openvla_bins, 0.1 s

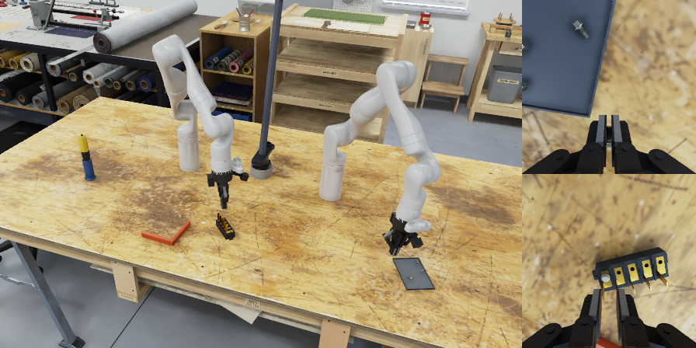R -139 103 1663, 0 86 51, 23 50 -84, 14. L 457 255 1525, -11 83 54, -95 7 -31, 4. Camera 1078, 3 -85 -53

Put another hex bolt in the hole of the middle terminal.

129 126 126 127 154 137 55 111 124 130 132 119 128 0
